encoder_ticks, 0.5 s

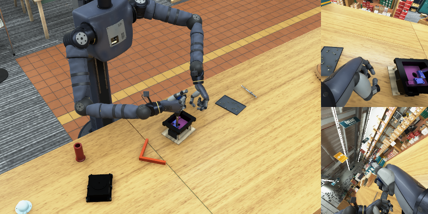R joints 31 28 -33 86 128 -28 3, 608 -40 253, -5 100 8, 99 4 12, 0, tips 69 93 80, 21 38 76, 5 31 67, -11 30 66, -28 41 75. L joints 72 39 -98 89 56 -32 97, 601 75 60, -7 -66 -75, -94 -20 27, 4, tips 18 -33 106, 18 -60 108, 6 -43 74, -10 -40 66, -21 -39 60. Torso joints 681. Base. Camera 1418 -1171 1415, -48 56 -67, 76 65 -1
2400,2363,1668,3032,3502,1731,2078,0,69,93,80,21,38,76,5,31,67,-11,30,66,-28,41,75,2864,2488,928,3059,2688,1686,3151,4,18,-33,106,18,-60,108,6,-43,74,-10,-40,66,-21,-39,60,681,0,0,2048

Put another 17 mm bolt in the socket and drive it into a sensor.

2392,2350,1676,3016,3507,1721,2064,0,64,95,79,21,38,71,5,33,61,-11,31,61,-28,41,72,2865,2486,927,3055,2693,1687,3147,3,18,-34,106,18,-60,108,6,-44,74,-10,-40,66,-21,-39,60,680,0,0,2048
